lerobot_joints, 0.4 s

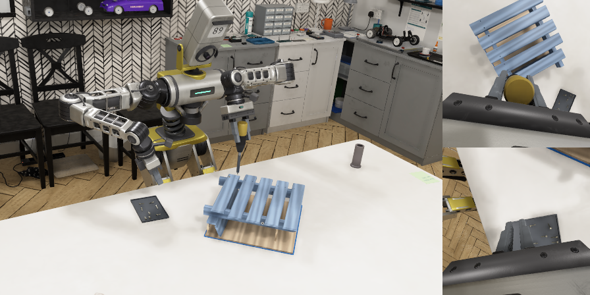R joints 49 91 -53 119 -72 75 -55, 331 -319 98, 2 39 -92, 99 -16 -5, 14. L joints 112 4 -89 88 -92 91 -96, 457 -60 258, 42 1 -91, 0 -100 -1, 36. Torso joints 315. Base. Camera 1645 -1066 944, -72 55 -42, 58 81 7
{"right_j1.pos": 48.8, "right_j2.pos": 91.0, "right_j3.pos": -52.9, "right_j4.pos": 119.5, "right_j5.pos": -71.5, "right_j6.pos": 74.9, "right_j7.pos": -54.5, "right_grip.pos": 12, "left_j1.pos": 112.4, "left_j2.pos": 4.1, "left_j3.pos": -88.8, "left_j4.pos": 88.0, "left_j5.pos": -92.4, "left_j6.pos": 91.2, "left_j7.pos": -96.4, "left_grip.pos": 33, "t1.pos": 314.7, "forward.pos": 0.0, "left.pos": 0.0, "turn_left.pos": 0.0}

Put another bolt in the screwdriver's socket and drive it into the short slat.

{"right_j1.pos": 47.9, "right_j2.pos": 86.9, "right_j3.pos": -52.7, "right_j4.pos": 124.7, "right_j5.pos": -93.1, "right_j6.pos": 86.5, "right_j7.pos": -40.3, "right_grip.pos": 9, "left_j1.pos": 112.4, "left_j2.pos": 4.0, "left_j3.pos": -88.8, "left_j4.pos": 87.9, "left_j5.pos": -92.4, "left_j6.pos": 91.1, "left_j7.pos": -96.4, "left_grip.pos": 24, "t1.pos": 314.8, "forward.pos": 0.0, "left.pos": 0.1, "turn_left.pos": 0.0}
